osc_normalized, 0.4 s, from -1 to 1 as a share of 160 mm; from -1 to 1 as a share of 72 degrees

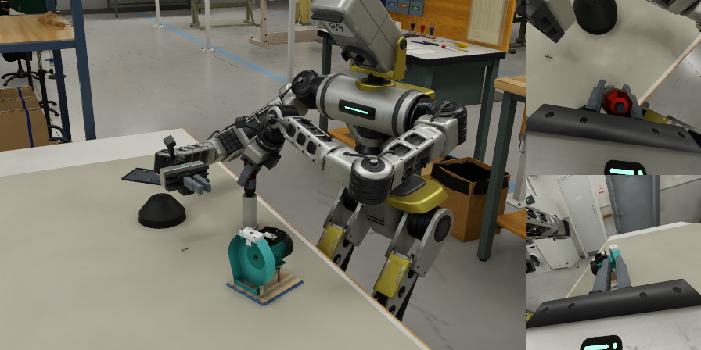R 528 -107 173, 17 99 3, 99 -17 0, 10. L 358 -147 137, 14 -48 -87, -96 -28 -1, 30. Base. Camera 1278 920 724, -62 -68 -38, -74 67 1

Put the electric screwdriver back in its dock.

[0.000, 0.000, 0.000, 0.000, 0.000, 0.000, 0.81, -0.002, -0.003, -0.027, 0.000, 0.000, 0.000, 1.00, 0.000, 0.000, 0.000]
